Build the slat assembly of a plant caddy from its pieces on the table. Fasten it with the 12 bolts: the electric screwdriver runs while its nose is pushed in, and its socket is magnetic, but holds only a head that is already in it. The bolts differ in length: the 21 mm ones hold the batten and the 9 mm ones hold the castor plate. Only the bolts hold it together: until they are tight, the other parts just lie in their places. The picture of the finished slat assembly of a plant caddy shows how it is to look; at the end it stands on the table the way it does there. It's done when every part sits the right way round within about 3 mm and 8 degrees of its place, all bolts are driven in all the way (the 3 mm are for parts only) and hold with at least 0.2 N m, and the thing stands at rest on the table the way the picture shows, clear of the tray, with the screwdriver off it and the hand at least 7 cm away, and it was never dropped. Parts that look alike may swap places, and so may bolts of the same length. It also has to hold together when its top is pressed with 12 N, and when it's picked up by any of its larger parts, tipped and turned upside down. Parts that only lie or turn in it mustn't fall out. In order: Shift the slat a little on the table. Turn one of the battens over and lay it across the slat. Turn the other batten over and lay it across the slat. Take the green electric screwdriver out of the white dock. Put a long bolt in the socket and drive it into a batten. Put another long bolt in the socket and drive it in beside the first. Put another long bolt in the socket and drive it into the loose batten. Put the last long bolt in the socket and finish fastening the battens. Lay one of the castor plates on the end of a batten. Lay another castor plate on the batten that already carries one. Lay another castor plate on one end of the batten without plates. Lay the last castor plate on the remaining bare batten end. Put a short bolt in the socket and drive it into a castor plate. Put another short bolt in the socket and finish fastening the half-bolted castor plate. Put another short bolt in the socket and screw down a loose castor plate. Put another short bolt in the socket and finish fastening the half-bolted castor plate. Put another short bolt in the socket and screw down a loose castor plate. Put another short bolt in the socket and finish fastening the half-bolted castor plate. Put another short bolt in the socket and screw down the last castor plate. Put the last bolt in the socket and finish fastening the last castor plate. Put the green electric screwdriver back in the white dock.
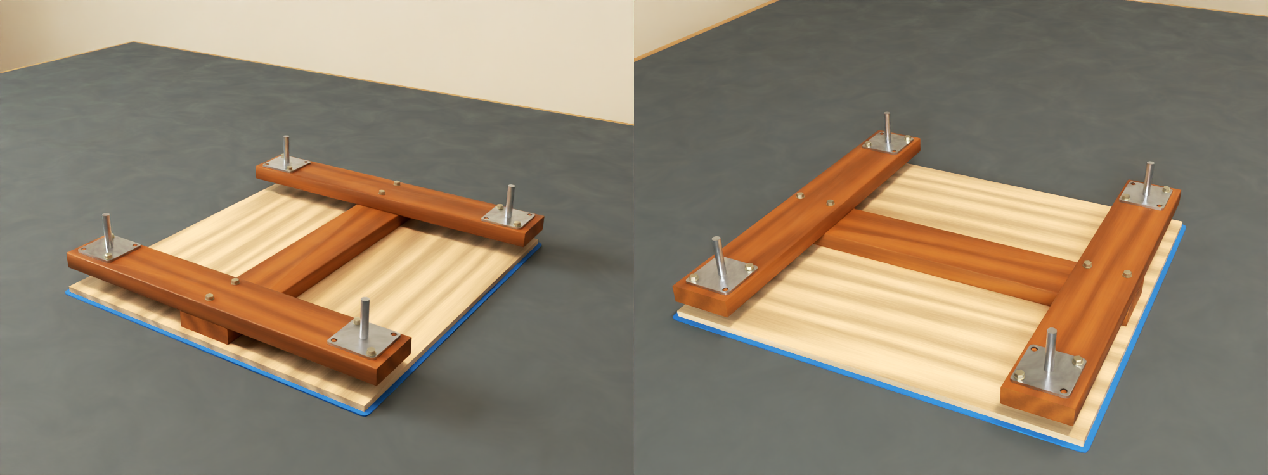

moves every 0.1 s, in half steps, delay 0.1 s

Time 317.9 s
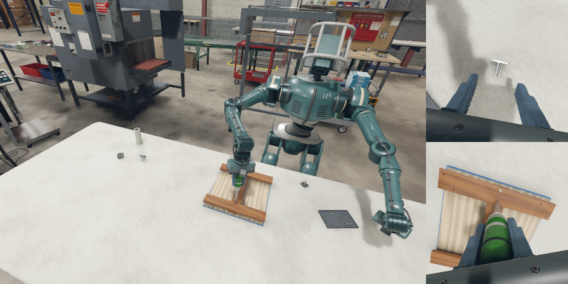C534 R536666414499600498401498483031e530609489 L698693385554572544563500422056e688626428

L500500500
hold
R500508502
R500510502
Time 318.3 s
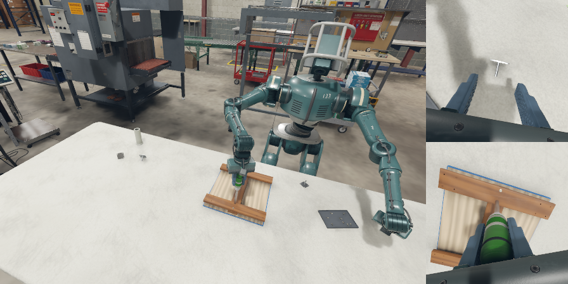C534 R536666414499600498401499483031e530609490 L698692385554572544563500422056e688626428

R500512500
R500514500
hold
hold
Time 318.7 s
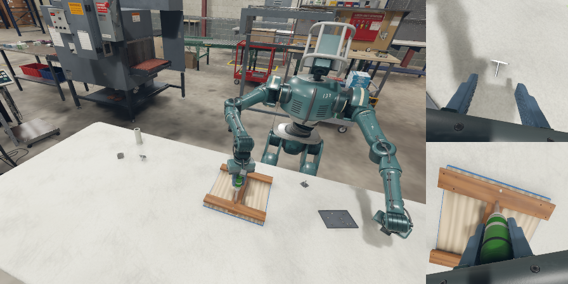C534 R536667414499600498401498483031e530609489 L698692385554572544563500422056e688626428

hold
hold
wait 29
R500506502
R500496502
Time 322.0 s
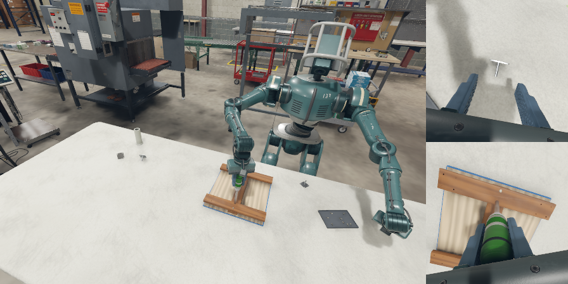C534 R536667414499600498401498483031e530609489 L698692385554572544563500422056e688626428

R500482502
R500464502
R500446502
R502456500
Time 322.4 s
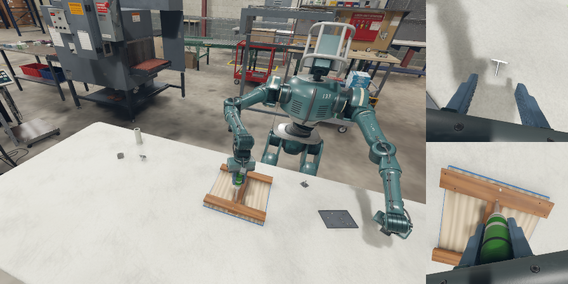C534 R536661414499600498401499483031e529607490 L698693385554572544563500422056e688626428

R500468504
R498478520
R495480540
R495474560
